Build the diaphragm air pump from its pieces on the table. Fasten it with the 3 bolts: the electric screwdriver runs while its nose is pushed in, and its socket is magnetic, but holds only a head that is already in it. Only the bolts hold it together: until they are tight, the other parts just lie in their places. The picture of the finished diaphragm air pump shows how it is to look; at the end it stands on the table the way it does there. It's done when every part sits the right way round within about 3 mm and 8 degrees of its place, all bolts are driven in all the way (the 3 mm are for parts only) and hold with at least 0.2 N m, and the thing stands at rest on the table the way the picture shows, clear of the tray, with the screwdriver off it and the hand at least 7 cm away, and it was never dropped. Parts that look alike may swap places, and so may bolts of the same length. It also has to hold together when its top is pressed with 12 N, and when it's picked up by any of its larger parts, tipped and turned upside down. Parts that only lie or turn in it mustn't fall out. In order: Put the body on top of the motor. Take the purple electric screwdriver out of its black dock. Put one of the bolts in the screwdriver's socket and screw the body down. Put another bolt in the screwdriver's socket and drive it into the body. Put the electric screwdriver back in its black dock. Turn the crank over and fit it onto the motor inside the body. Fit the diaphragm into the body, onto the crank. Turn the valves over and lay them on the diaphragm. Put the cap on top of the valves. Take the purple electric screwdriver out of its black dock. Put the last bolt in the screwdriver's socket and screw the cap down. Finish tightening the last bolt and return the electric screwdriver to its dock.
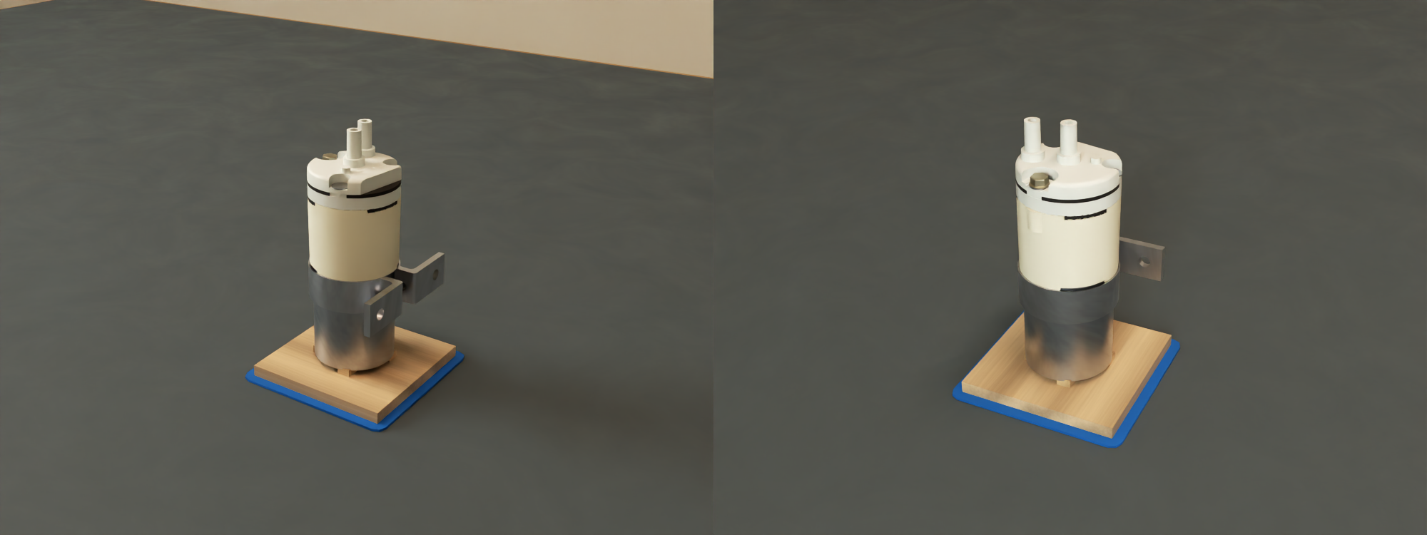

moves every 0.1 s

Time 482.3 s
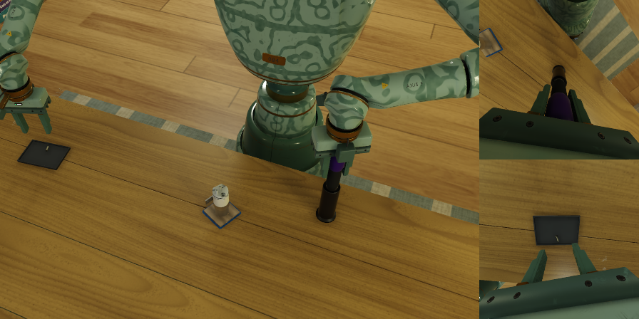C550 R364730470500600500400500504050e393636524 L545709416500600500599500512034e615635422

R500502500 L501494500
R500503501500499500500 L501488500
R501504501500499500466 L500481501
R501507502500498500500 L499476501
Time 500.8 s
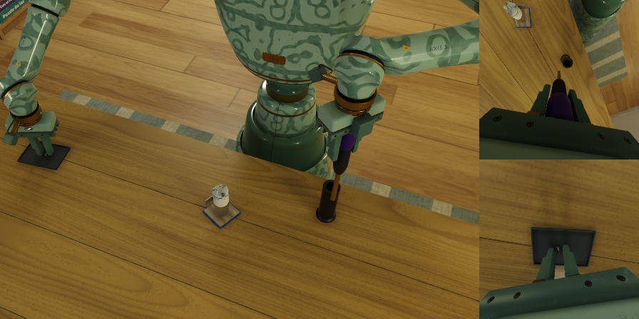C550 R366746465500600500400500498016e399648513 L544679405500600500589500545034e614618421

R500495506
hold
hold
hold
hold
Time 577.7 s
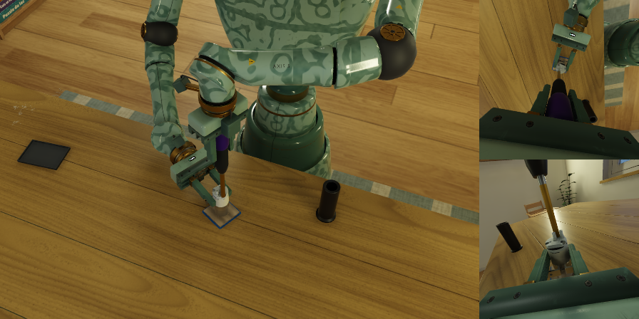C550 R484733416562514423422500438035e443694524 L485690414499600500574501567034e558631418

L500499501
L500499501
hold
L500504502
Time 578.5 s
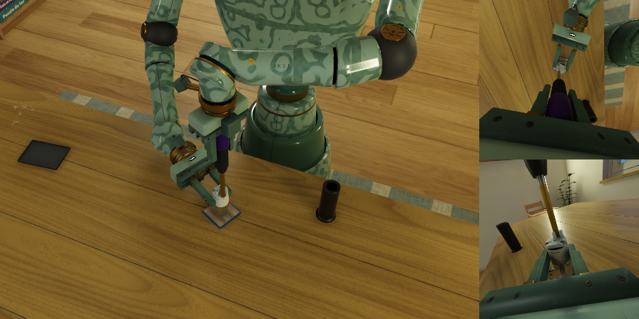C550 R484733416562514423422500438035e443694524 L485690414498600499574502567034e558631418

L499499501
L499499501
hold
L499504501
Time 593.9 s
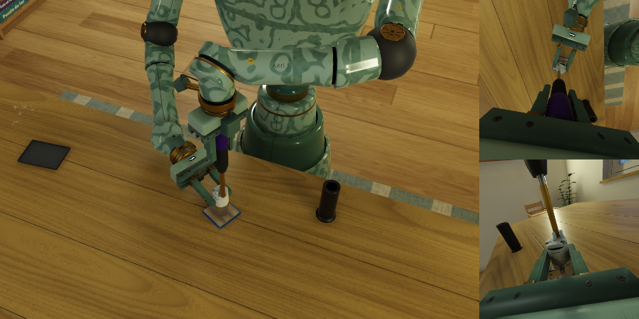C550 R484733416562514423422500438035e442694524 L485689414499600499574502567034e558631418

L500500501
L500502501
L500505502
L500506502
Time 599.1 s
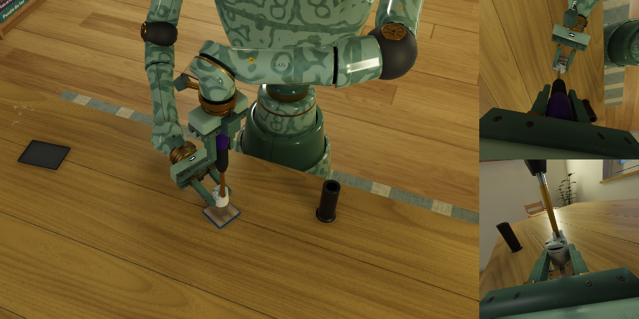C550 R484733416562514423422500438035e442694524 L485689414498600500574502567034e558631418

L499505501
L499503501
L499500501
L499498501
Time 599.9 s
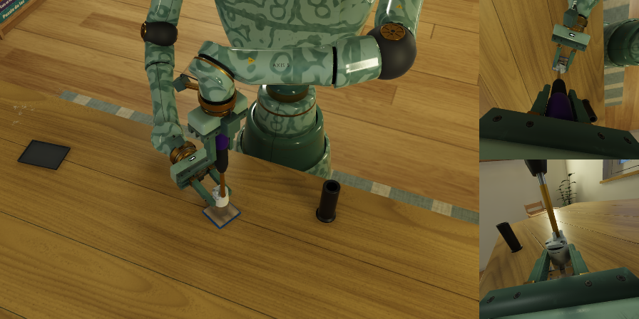C550 R484733416562514423422500438035e443694524 L485689414499600500574501567034e558631418

hold
L500502501
L500499501
L499498500
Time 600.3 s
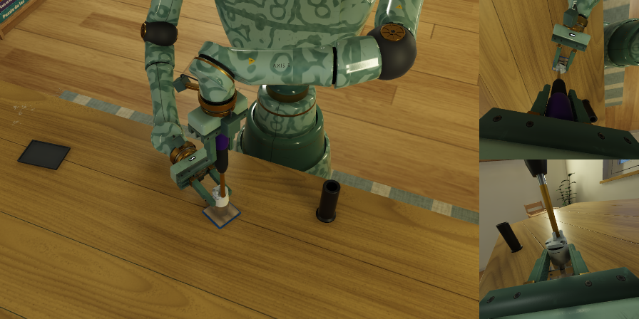C550 R484733416562514423422500438035e443694524 L485689414498600500574501567034e558631418

L499499500
L499501501
L499505502
L499507502
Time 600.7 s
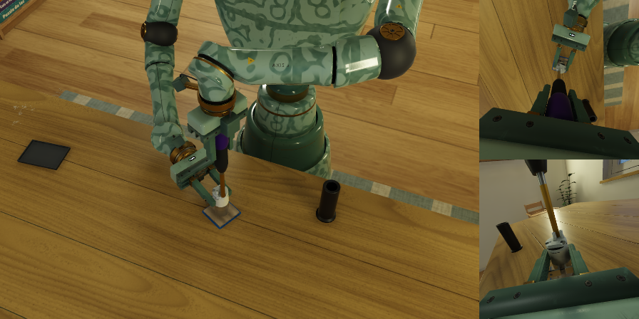C550 R484733416562514423422500438035e442694524 L485689414499600500574501567034e558631418

hold
L500502502
L500500502
L500499501
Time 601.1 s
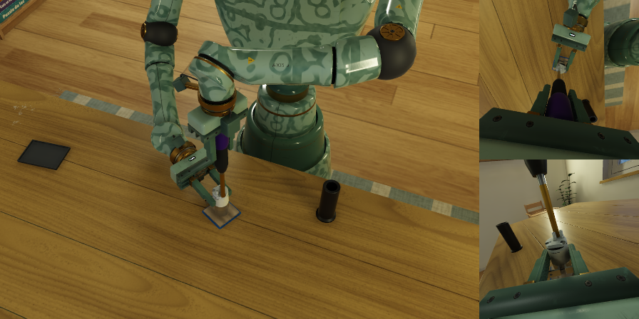C550 R484733416562514423422500438035e443694524 L485689415499600499574502567034e558631418

L500500501
hold
hold
hold
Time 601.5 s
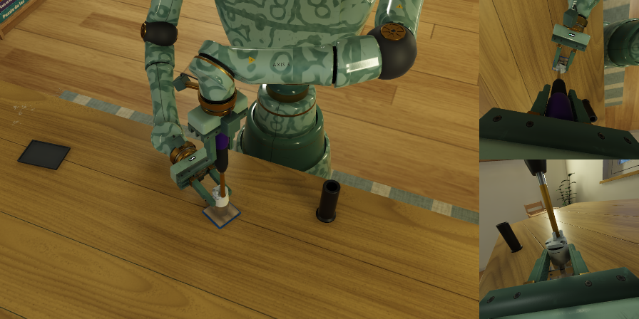C550 R484733416562514423422500438035e442694524 L485689414498600500574501567034e558630418

hold
hold
hold
hold
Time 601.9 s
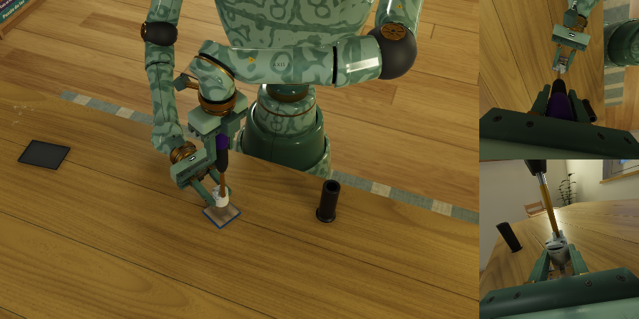C550 R484733416562514423422500438035e442694524 L485689414498600500574501567034e558630418

L500502501
L500504501
hold
hold
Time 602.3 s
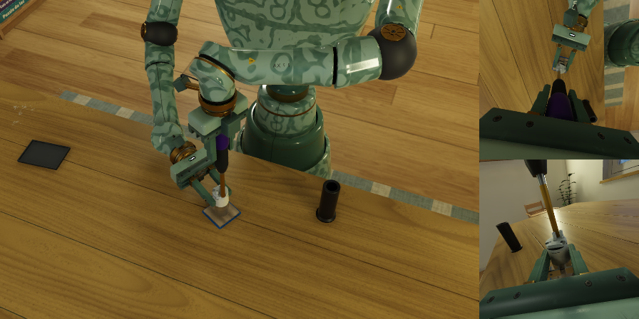C550 R484733416562514423422500438035e443694524 L485689414498600500574501567034e558631418

L500503502
L500504502
hold
L500504501
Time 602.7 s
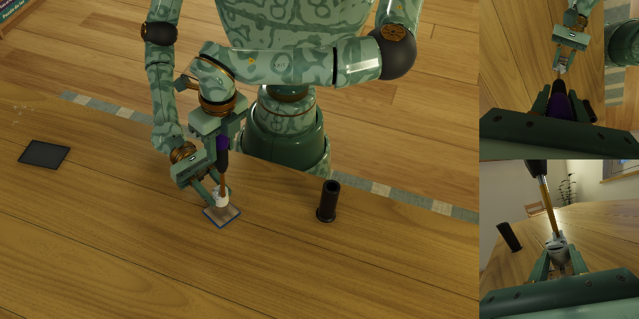C550 R484733416562514423422500438035e443694524 L485689415498600499574502567034e558631418

hold
hold
hold
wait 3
L500501501
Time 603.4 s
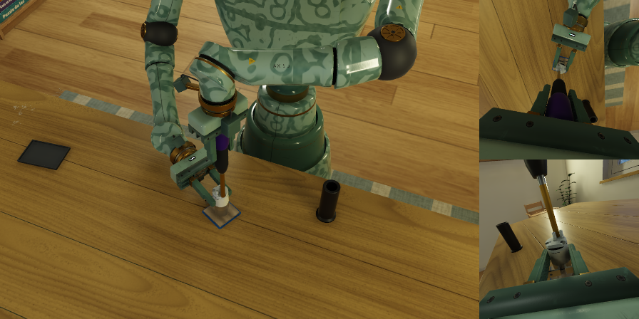C550 R484733416562514423422500438035e443694524 L485690414498600499574502567034e558631418

L500498501
L500498501
hold
L500504501
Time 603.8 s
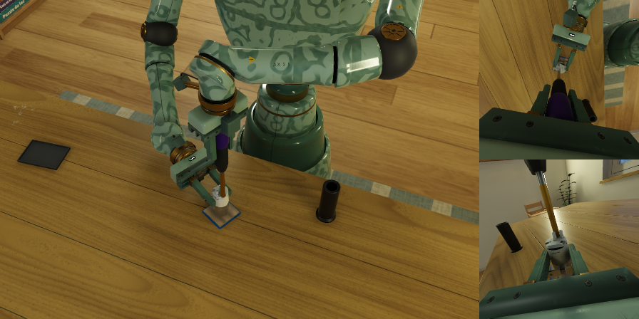C550 R484733416562514423422500438035e442694524 L485689414498600500574502567034e558630418

L500507501
L500506501
hold
L500501501
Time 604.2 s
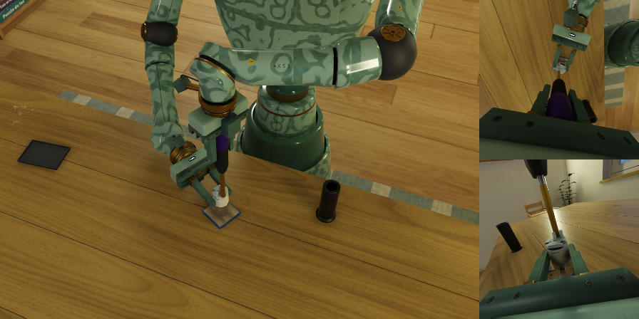C550 R484733416562514423422500438035e443694524 L485690414498600500574502567034e558631418

L500499501
L501499500
hold
L500504501
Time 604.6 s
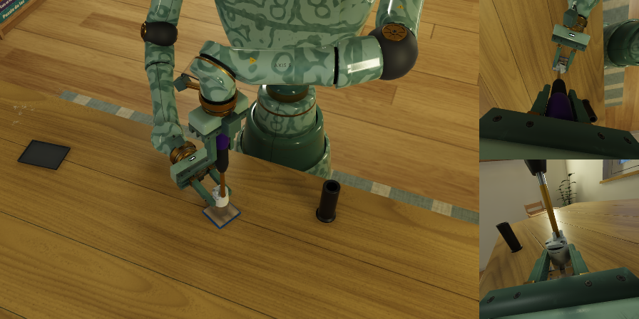C550 R484733416562514423422500438035e442694524 L485689414498600500574502567034e559631418

L500506501
L500506501
hold
L501501501
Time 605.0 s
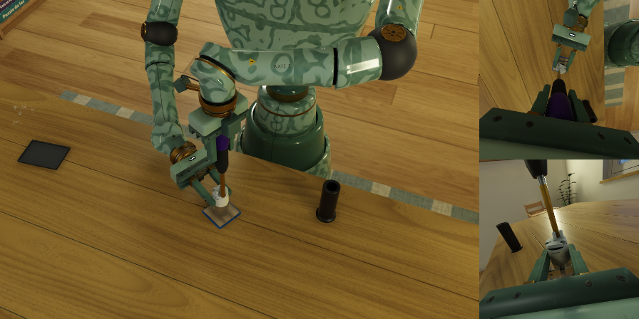C550 R484733416562514423422500438035e443694524 L485690414498600500574502567034e558631418

L501499501
L500499500
hold
L500504501
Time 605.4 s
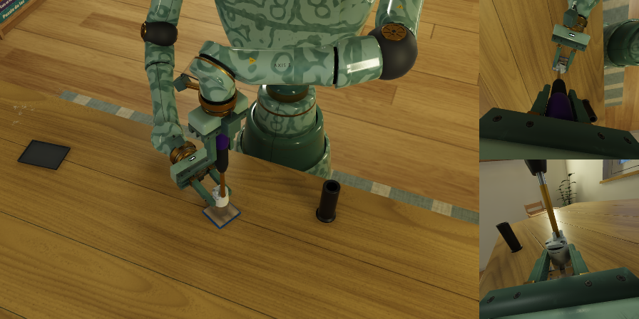C550 R484733416562514423422500438035e442694524 L485689414498600500574501567034e558631418

L501507502
hold
hold
L500501501
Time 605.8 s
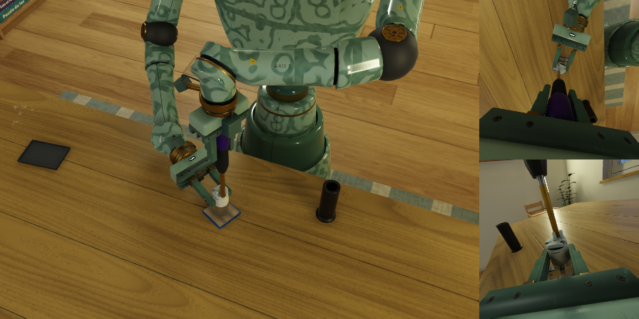C550 R484733416562514423422500438035e443694524 L485690414498600500574502567034e559631418

L500499501
L500499501
hold
L500503501
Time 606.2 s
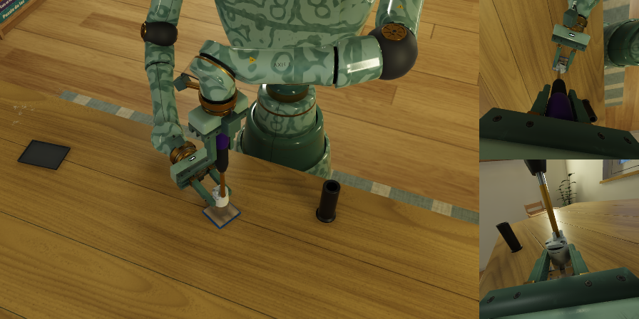C550 R484733416562514423422500438035e443694524 L485689414498600500574502567034e558631418

L500506501
hold
hold
L500501501
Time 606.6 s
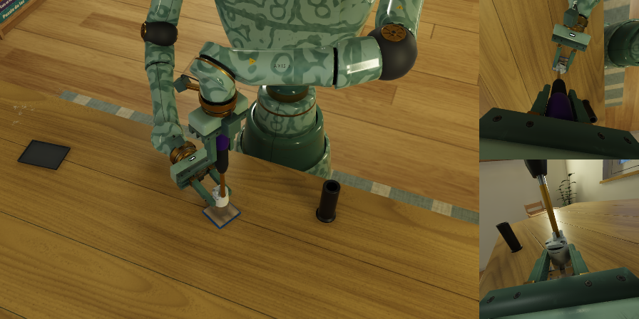C550 R484733416562514423422500438035e443694524 L485689414498600500574502567034e558631418

L500499501
L500499501
hold
L500503501
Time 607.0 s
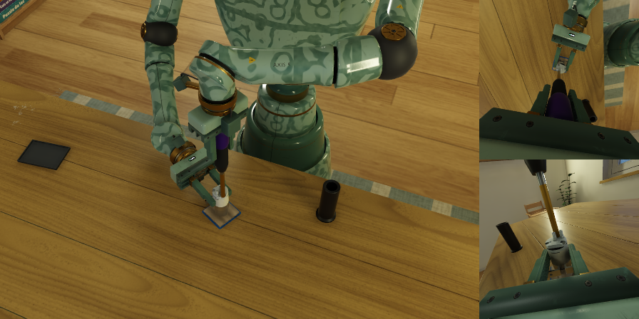C550 R484733416562514423422500438035e443694524 L485689414498600500574502567034e558631418

L500506501
hold
hold
L500500501
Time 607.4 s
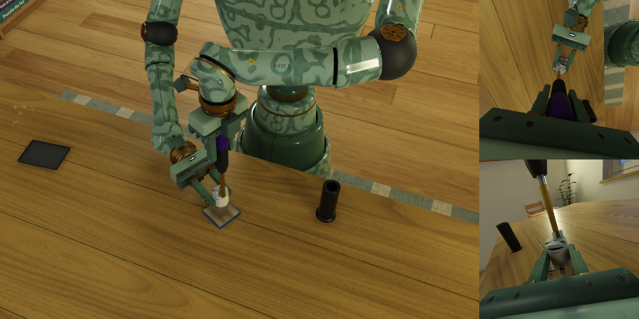C550 R484733416562514423422500438035e443694524 L485689414498600500574502567034e558631418

L500497501
hold
hold
L500503501
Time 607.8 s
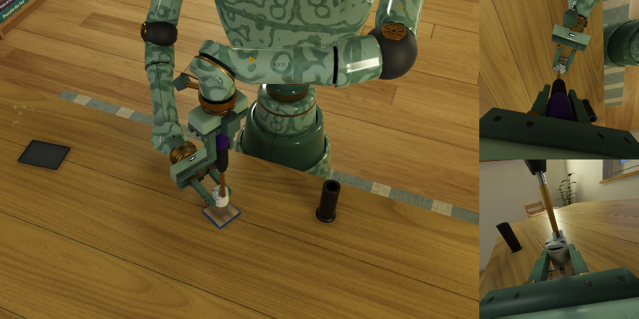C550 R484733416562514423422500438035e442694524 L485689414498600500574501567034e558630418

L500505502
L500505502
hold
L501500501
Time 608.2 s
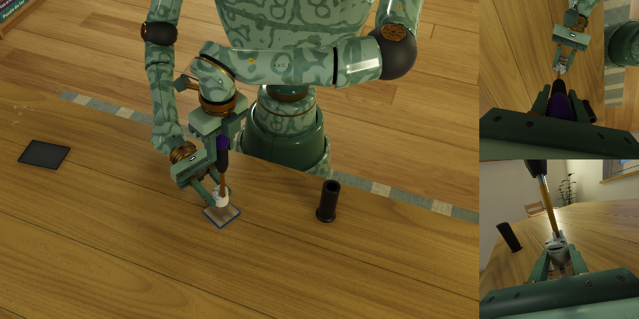C550 R484733416562514423422500438035e443694524 L485689415498600499574502567034e558631418

L501497501
hold
L500500501
L500502501
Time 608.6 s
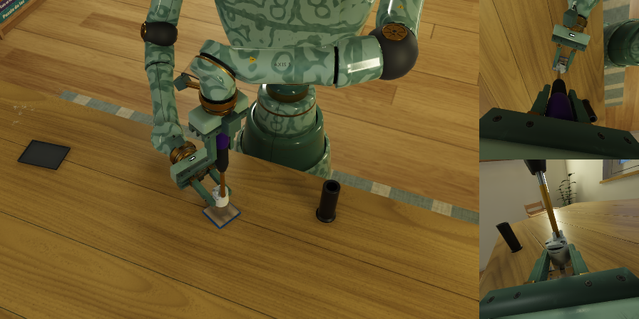C550 R484733416562514423422500438035e442694524 L485689414498600500574502567034e559630418

L499505501
hold
L500503501
L500500501
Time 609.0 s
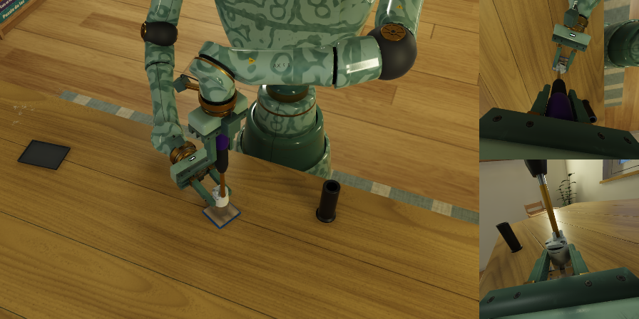C550 R484733416562514423422500438035e443694524 L485689414498600500574502567034e558631418

L500498501
hold
hold
L500503501
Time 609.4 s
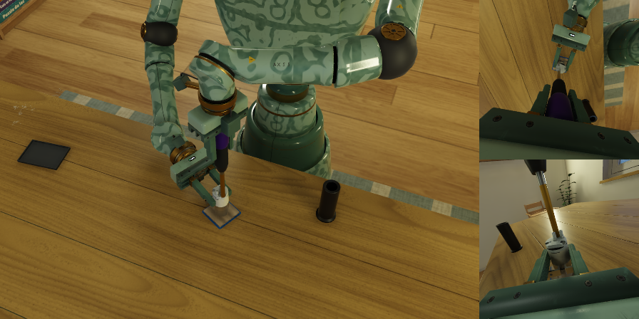C550 R484733416562514423422500438035e443694524 L485689414498600500574501567034e558630418

L499506501
hold
hold
L500501501
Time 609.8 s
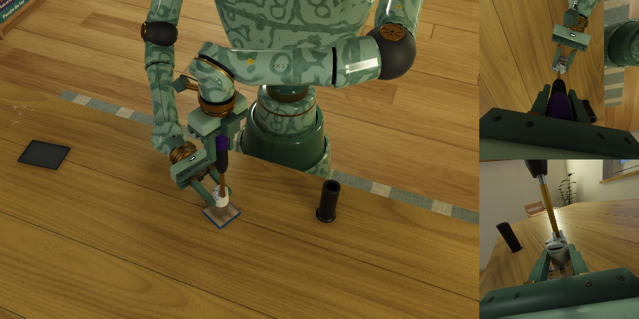C550 R484733416562514423422500438035e443694524 L485689414499600500574501567034e558631418

L500499501
L500499501
hold
L500503502
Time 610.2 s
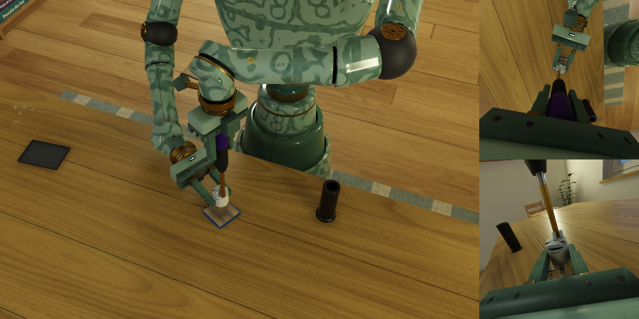C550 R484733416562514423422500438035e443694524 L485689414498600500574501567034e558630418

L499506502
hold
hold
L500501501
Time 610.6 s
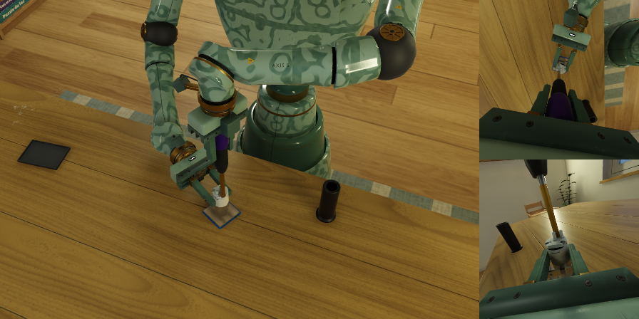C550 R484733416562514423422500438035e443694524 L485690415499600499574501567034e558631418

L500498501
hold
hold
L500501501
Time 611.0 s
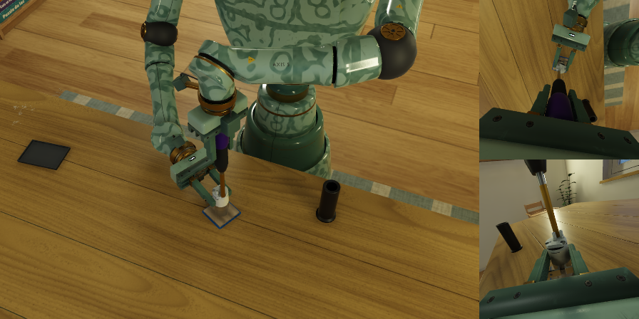C550 R484733416562514423422500438035e442694524 L485689414499600499574501567034e558630418

hold
hold
hold
hold
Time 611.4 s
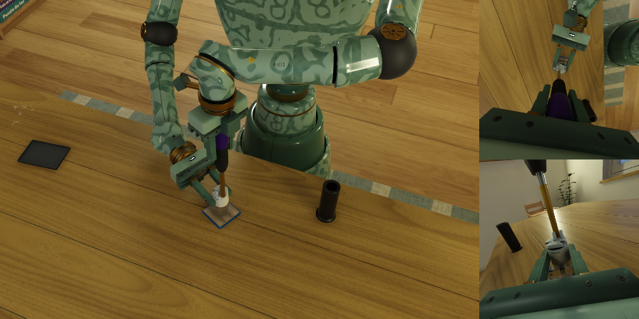C550 R484733416562514423422500438035e442694524 L485689414498600500574501567034e558630418

hold
L500502501
L500503501
L500504501
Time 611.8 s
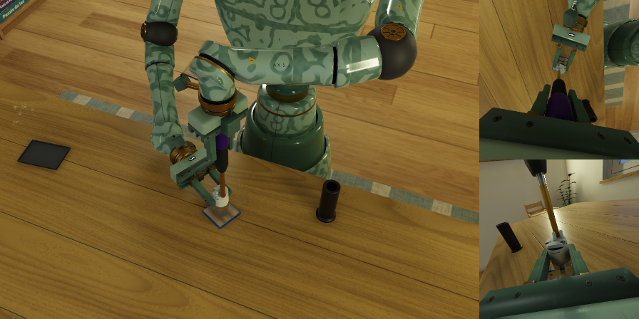C550 R484733416562514423422500438035e442694524 L485689414498600500574502567034e558631418

hold
L500503501
L500504501
hold
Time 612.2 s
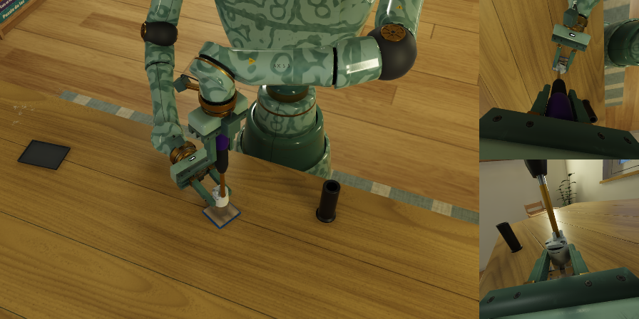C550 R484733416562514423422500438035e443694524 L485690414498600500574502567034e558631418

hold
hold
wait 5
L500502501
L500499502
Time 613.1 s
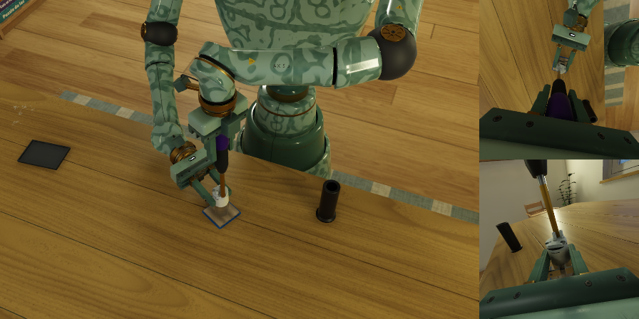C550 R484733416562514423422500438035e443694524 L485689414498600500574502567034e558631418

L500498502
hold
L500503501
L500506501
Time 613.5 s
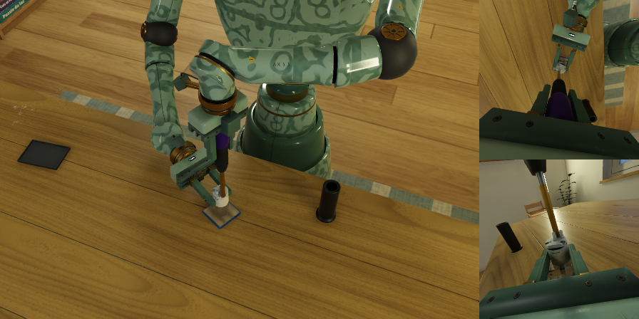C550 R484733416562514423422500438035e443694524 L485689415498600499574502567034e558631418

L500506501
hold
L500502502
L500499502
